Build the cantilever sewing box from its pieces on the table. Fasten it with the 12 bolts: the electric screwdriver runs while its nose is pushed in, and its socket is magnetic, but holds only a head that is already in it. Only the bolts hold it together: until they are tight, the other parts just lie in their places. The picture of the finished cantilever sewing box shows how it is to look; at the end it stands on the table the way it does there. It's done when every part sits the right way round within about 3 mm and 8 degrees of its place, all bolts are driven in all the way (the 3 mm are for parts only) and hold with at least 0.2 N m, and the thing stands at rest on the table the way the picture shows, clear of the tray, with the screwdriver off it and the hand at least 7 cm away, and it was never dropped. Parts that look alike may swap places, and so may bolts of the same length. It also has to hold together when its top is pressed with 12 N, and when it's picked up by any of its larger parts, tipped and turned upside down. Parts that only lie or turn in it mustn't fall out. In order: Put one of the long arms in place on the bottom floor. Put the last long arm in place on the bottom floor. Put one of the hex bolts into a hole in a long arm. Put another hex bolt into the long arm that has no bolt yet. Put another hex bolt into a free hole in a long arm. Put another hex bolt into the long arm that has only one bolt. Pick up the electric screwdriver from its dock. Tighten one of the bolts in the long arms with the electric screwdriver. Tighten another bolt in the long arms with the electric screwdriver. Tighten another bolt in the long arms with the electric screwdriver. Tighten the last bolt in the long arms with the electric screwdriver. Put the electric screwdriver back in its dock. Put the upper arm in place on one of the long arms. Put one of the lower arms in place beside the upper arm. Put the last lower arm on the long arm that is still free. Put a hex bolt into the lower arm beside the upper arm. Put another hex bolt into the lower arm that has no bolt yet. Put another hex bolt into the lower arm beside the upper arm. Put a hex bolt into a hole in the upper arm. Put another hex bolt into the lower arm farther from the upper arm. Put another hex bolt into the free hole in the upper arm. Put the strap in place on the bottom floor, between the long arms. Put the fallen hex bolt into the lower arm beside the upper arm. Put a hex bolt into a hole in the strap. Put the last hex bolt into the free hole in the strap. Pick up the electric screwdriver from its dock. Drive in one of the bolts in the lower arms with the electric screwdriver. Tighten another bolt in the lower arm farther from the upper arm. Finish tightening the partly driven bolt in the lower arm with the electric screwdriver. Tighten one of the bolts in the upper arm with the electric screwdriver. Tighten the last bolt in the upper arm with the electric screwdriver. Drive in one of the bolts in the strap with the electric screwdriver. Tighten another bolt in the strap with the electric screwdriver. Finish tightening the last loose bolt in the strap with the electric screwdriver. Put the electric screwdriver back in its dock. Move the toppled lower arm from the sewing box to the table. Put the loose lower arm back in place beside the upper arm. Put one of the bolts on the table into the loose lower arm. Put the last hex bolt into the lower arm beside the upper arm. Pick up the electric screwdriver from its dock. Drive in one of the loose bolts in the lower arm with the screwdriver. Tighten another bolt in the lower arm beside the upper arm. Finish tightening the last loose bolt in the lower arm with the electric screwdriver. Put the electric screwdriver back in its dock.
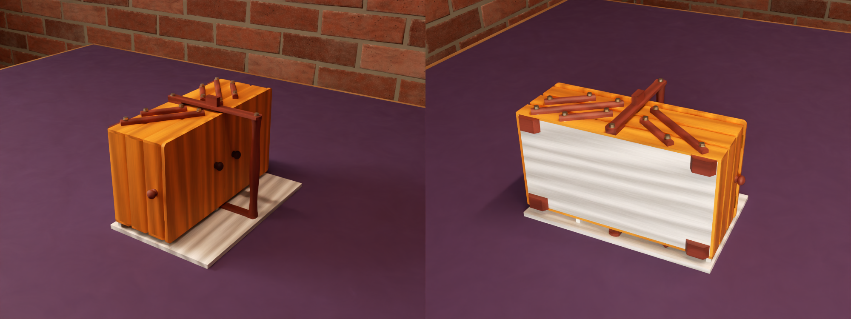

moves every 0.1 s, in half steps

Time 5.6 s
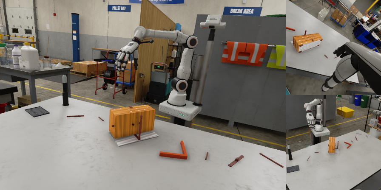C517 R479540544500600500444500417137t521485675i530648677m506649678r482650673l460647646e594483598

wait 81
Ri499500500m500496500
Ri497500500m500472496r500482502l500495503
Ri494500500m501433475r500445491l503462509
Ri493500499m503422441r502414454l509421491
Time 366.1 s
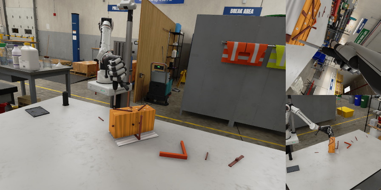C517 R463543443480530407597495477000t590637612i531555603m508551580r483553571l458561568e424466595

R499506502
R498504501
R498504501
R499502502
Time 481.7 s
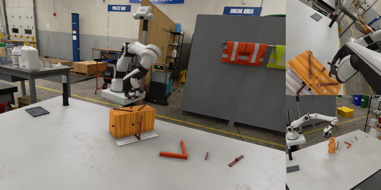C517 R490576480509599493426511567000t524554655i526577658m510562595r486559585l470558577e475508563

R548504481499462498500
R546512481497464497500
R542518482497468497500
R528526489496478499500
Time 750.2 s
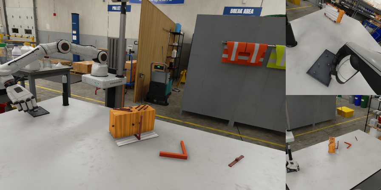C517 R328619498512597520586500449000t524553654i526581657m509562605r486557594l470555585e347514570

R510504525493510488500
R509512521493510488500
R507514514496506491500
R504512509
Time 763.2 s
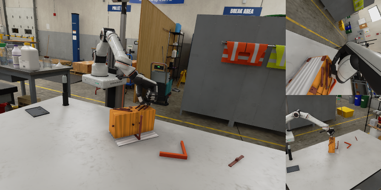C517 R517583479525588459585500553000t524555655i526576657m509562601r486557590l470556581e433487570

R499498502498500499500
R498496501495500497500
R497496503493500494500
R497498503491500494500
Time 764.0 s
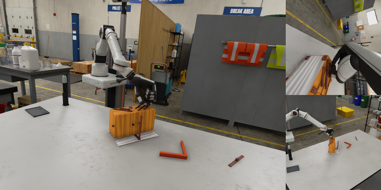C517 R517583479531581450585500553000t524555655i526576657m509562601r486557590l470556580e431481573

R499498504489500495500
R498498506489500493500
R497500505489500493500
R497498503489500493500
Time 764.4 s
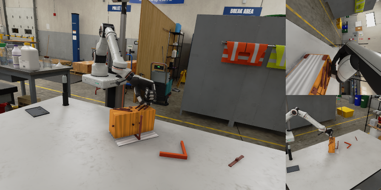C517 R517583479535574443585500553000t524555654i526576657m509562601r486557590l471556580e431479575

R497498505491500494500
R497500505491500494500
R499498504489500495500
R499498504489500495500
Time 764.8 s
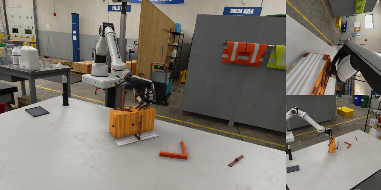C517 R517582479538568437585500552000t524555654i526576657m509562601r486557590l470556580e430477576

R499498504489500493500
R497500505491500494500
R497500505491500494500
R497500503489500493500
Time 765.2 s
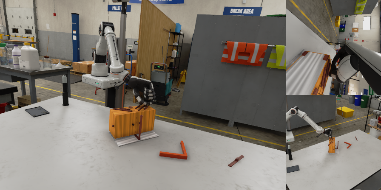C517 R517582479541562433585500552000t524556654i526576657m509562601r486557590l470556580e429476577

R497502503489500493500
R497500505487500493500
R497500505487500493500
R497500503491500496500
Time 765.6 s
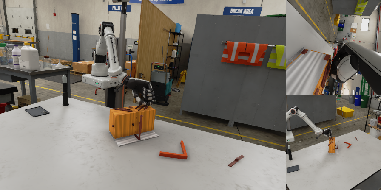C517 R516582480544553428585500552000t524555654i526576657m509562601r486557590l470556580e429476577

hold
hold
hold
hold
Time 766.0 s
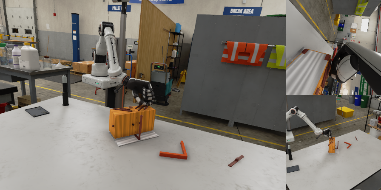C517 R516583480544552427585500552000t524555654i526576657m509562601r486557590l471556580e429476577

hold
R499498502497500497500
R499498504493498496500
R498500506491500494500
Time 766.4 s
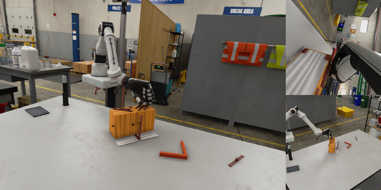C517 R516582480546549426585500553000t524556654i526576657m509562601r486557590l470556580e429476576

R499502504489500493500
R499502504491500496500
R498500501495500497500
R499498502497500497500
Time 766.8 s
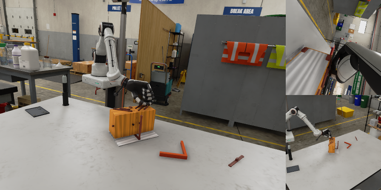C517 R516583480547543423585500553000t524556654i526576657m509562601r486557590l470556580e429477576

hold
hold
hold
hold
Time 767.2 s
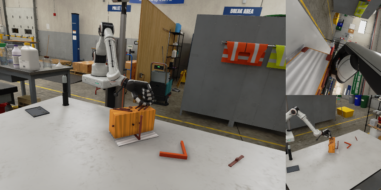C517 R517583480547543423585500552000t524556654i526576657m509562601r486557590l471556580e429477576

hold
hold
hold
Rt500499500i500501500
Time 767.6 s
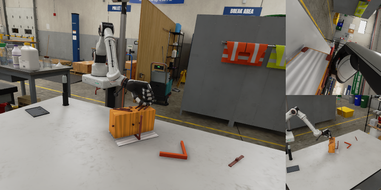C517 R517583480547543423585500552000t524556654i526576657m509562601r486557590l471556580e429477576

Rt500498500i500502500
Rt500497500i500503500
Rt500498500i499504500m500500502r500500502l500499502
Rm500500503r500500503l500499503
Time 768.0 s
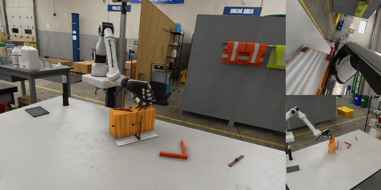C517 R517583480547543423585500552000t524553654i526580657m509562602r486557591l471556582e429477576

Rm500500503r500500503
Rm500500502r500500502l500500502
R497496505m500500502
R496494507r500500501
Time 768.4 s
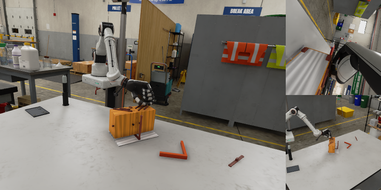C517 R516582480547543423585500552000t524553654i526581657m509562605r486557593l470556584e429476576

R494494507
R494496507
R496494507
R498492508503500503500
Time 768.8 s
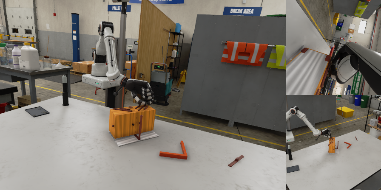C517 R515582481547543423585500552000t524553654i526581657m509562605r486557594l470556584e428475577

R499488502514500510500
R503486497525500515500
R503486495528500518500
R502488494528500518500
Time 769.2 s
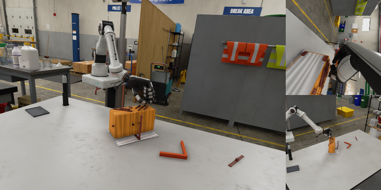C517 R516580481542561433585500553000t524553654i526581657m509562605r486557594l470556584e428474578

R502486494529500516500
R503486495529500516500
R503488495528500518500
R503488495528502518500
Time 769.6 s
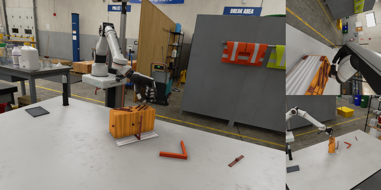C517 R516579480534577446585500553000t524553654i526581657m509562605r486557594l470556584e430477576

R502490494528502518500
R502490494527500517500
R504490493527500515500
R505492495529502516500
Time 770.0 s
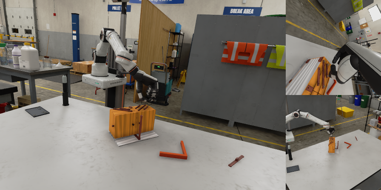C517 R517578479522591466585500553000t524553654i526581657m509562605r486557594l470556584e433487570

R503494495528502518500
R503494497523500514500
R500496500513500507500
hold
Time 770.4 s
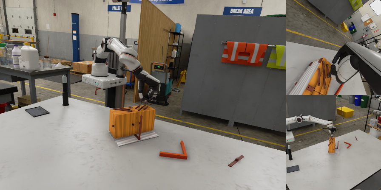C517 R516577479513597479585500553000t524553654i526581657m509562605r486557594l470556584e437503563

hold
hold
hold
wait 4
R499498502
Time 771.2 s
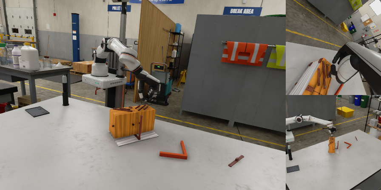C517 R517577479513597479585500553000t524553654i526581657m509562605r486557594l470556584e437503563

hold
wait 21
Rt500501500i500499500
R489492501t500505500i500495500
R475486500502502501500i501495500
